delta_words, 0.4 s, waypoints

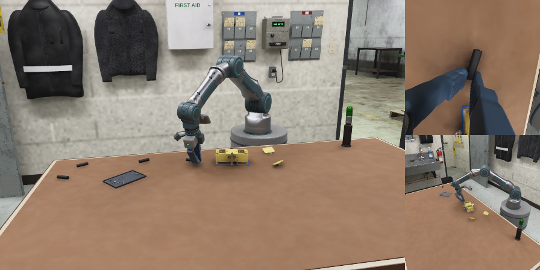R -34 527 1406, 11 95 29, 33 -31 89, 11. Base. Camera 550, -1 28 96, 100 2 0

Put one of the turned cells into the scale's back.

R right 9 up 52 near 1 tipnear 3 cw 6 tipright 2 close 5 B500500500
